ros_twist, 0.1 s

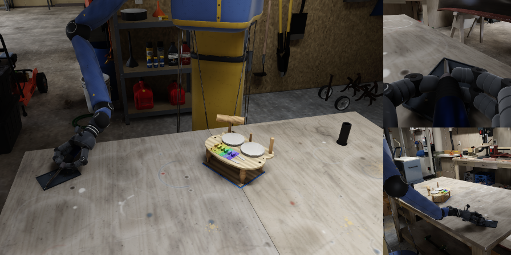R 819 -432 36, 92 -17 -35, -19 -98 0, 14, tips 0 -21 158, 15 15 160, -15 16 160. Base. Camera 1640 344 793, -83 -24 -50, -28 96 0

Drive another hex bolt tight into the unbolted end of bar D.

twist: {linear: {x: 0.017, y: -0.006, z: -0.003}, angular: {x: 0.00, y: 0.00, z: 0.00}}
gripper: {position: 0.001}
thumb: {thumb_x: 0.000, thumb_y: 0.000, thumb_z: 0.000}
index: {index_x: 0.000, index_y: 0.000, index_z: 0.000}
middle: {middle_x: 0.000, middle_y: 0.000, middle_z: 0.000}
cmd_vel: {linear: {x: 0.000, y: 0.000}, angular: {z: 0.00}}
